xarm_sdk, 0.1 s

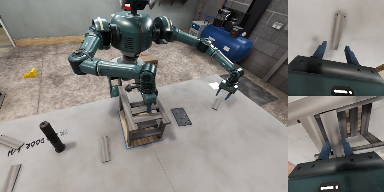R 523 -105 220, 1 10 -99, -99 12 0, 38. L 503 556 77, -1 1 -100, -88 -47 0, 58. Base. Camera 918 -358 735, -63 36 -69, 41 91 10
right.set_servo_cartesian([523.5, -104.9, 219.5, -180.0, 5.8, -97.1])
right.set_gripper_position(293)
left.set_servo_cartesian([503.2, 556.4, 76.6, 180.0, 0.6, -61.9])
left.set_gripper_position(451)
base.move(0.0, 0.0, 0.0)

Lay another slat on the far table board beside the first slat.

right.set_servo_cartesian([523.6, -105.5, 217.3, -180.0, 5.8, -97.1])
right.set_gripper_position(281)
left.set_servo_cartesian([503.2, 556.5, 76.5, 180.0, 0.5, -61.9])
base.move(-0.1, -0.2, 0.0)
